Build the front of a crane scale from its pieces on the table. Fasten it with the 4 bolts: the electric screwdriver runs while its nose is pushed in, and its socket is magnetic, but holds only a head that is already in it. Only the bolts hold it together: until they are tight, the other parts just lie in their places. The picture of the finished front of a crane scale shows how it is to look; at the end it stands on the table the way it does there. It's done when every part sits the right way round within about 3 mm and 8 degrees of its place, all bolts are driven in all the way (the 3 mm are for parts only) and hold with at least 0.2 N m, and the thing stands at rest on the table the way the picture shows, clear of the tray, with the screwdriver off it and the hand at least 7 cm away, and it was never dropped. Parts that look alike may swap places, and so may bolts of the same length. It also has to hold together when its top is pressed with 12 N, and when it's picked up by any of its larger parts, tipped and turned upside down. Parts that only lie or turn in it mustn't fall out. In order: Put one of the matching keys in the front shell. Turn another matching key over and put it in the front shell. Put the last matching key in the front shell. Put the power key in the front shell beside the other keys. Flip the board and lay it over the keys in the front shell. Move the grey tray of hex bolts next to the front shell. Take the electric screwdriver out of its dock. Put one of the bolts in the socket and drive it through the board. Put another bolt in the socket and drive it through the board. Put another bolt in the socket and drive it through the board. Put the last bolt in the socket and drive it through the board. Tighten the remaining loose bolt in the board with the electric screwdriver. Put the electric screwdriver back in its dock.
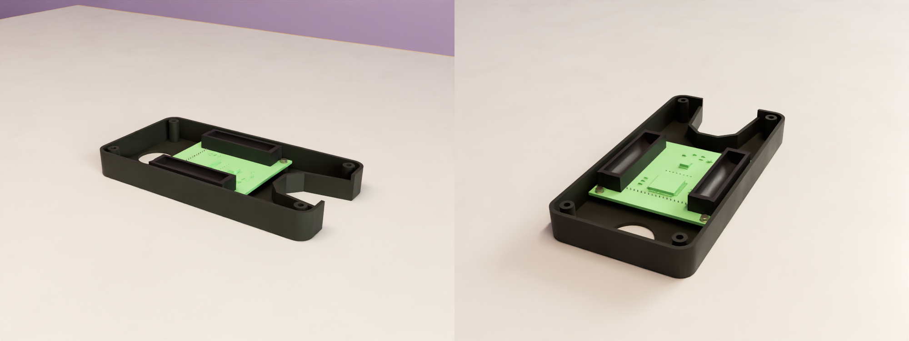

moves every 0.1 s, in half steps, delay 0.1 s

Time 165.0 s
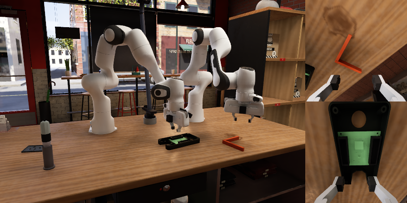C511 R530596526501600499545499411044e455465556 L625584524500600500587501451061e595459611

R394504478502506501500
R394506478499508502500
R393506480499508502500
R393504480502506501500
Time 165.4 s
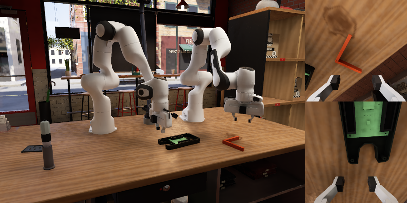C511 R507596522501600499541499409044e444459559 L624584524500600500587501451061e595459611

R396504479502506501500
R397504477499508502500
R398504474499508502500
R398504469
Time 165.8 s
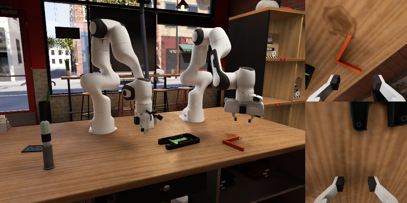C511 R485597517501600499536499407044e436456562 L625584524500600500587501451061e595459611

R399504466502506501500
R399506461
R398508463499506502500
R400508464499506502500
